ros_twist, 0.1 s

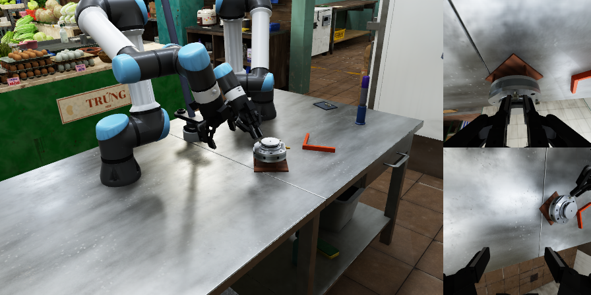R 463 -264 231, -1 34 -94, 1 94 34, 85. L 347 30 113, 60 2 -80, 5 100 7, 19. Camera 1184 -959 673, -65 62 -43, 70 71 -4

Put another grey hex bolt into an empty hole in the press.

right_twist: {linear: {x: 0.000, y: 0.000, z: 0.000}, angular: {x: 0.00, y: 0.00, z: 0.00}}
right_gripper: {position: 0.085}
left_twist: {linear: {x: 0.025, y: 0.094, z: 0.070}, angular: {x: -0.13, y: 0.11, z: 0.17}}
left_gripper: {position: 0.019}
